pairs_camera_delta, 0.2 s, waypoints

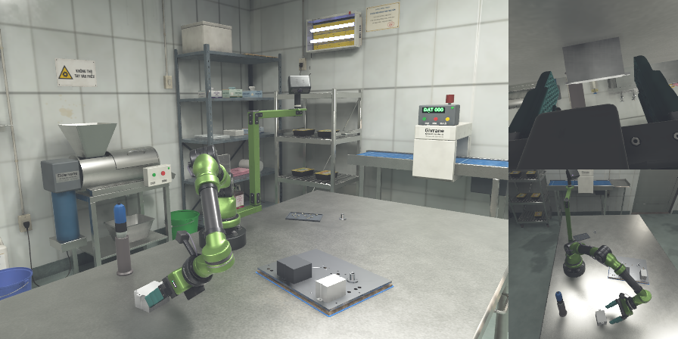R -216 300 928, -64 53 55, -57 16 -81, 81. Camera 1259, -2 -98 -18

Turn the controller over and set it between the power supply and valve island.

position x=-2 y=+3 z=+3
